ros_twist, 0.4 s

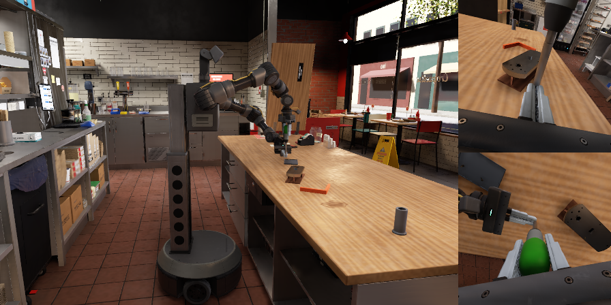R 563 39 1001, 3 2 -100, 53 -85 0, 35. L 562 50 857, 0 -97 -23, -100 0 0, 2. Base. Camera 177 -1950 1272, 1 98 -19, 100 -1 0

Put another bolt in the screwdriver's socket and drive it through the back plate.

right_twist: {linear: {x: 0.002, y: 0.001, z: 0.000}, angular: {x: -0.02, y: -0.01, z: 0.62}}
right_gripper: {position: 0.000}
left_twist: {linear: {x: 0.000, y: 0.000, z: 0.000}, angular: {x: 0.00, y: 0.00, z: 0.00}}
left_gripper: {position: 0.000}
cmd_vel: {linear: {x: 0.000, y: 0.000}, angular: {z: 0.000}}
